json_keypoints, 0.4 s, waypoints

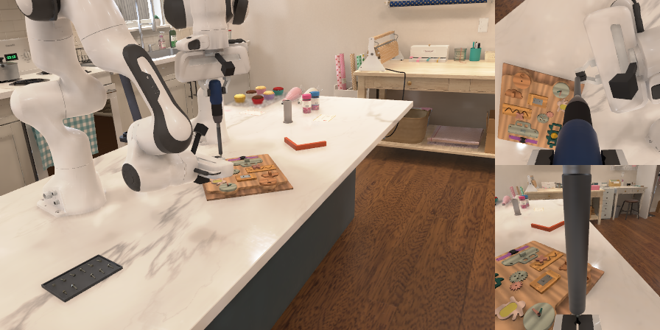R 488 -212 156, 21 97 -15, 98 -21 0, 2. L 489 -201 349, 0 0 -100, -53 -85 0, 35. Camera 1167 -1151 567, -50 80 -35, 86 51 -6
{"right": {"points": [462.8, -328.4, 173.8, 477.0, -210.0, 156.2, 498.1, -214.5, 156.2]}, "left": {"points": [489.2, -200.5, 469.2, 474.9, -223.9, 349.2, 503.9, -177.7, 349.1]}}

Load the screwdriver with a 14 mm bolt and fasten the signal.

{"right": {"points": [468.3, -329.4, 177.2, 478.1, -210.7, 159.6, 497.9, -214.1, 159.6]}, "left": {"points": [489.0, -200.6, 469.9, 477.3, -219.8, 349.9, 501.1, -182.0, 349.9]}}
